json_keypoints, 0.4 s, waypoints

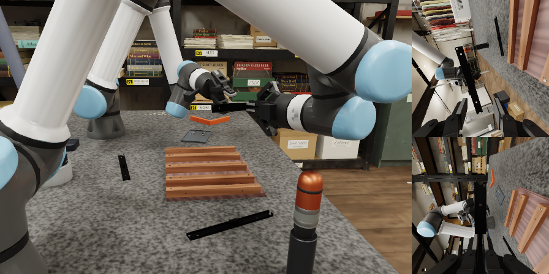R 532 -77 214, -40 91 -12, 1 -12 -99, 7. L 489 50 206, 39 -90 -20, 15 28 -95, 44. Camera 338 -841 379, 9 95 -30, 100 -9 1
{"right": {"points": [579.3, -186.2, 228.1, 531.4, -75.3, 227.7, 531.8, -78.6, 201.0]}, "left": {"points": [442.4, 157.4, 230.4, 494.1, 58.7, 175.3, 484.7, 40.7, 236.5]}}

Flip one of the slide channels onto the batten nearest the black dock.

{"right": {"points": [536.1, -163.1, 253.6, 497.2, -69.4, 188.7, 499.2, -81.6, 173.0]}, "left": {"points": [362.1, 148.2, 245.1, 417.4, 83.5, 151.5, 385.7, 31.1, 203.6]}}
